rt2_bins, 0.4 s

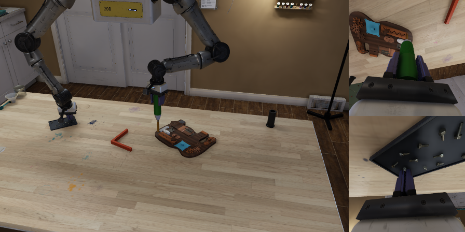R 103 -366 781, -33 -10 -94, 29 -96 0, 2. L 168 180 982, 2 -1 -100, -47 -88 0, 37. Base. Camera 1524 551 1780, -83 -17 -53, -20 98 0

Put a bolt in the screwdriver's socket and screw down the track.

0 128 128 128 128 128 128 254 128 128 129 128 128 128 255 128 128 128
